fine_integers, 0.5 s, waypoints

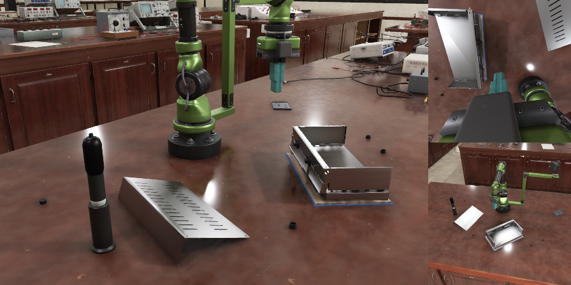R 296 -24 252, 2 -1 -100, -60 -80 0, 0. Camera 789 -906 479, -58 74 -35, 79 62 0
29636,-2421,25187,29730,-9991,421,0

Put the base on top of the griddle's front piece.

31269,-20709,19714,25871,-17280,733,0
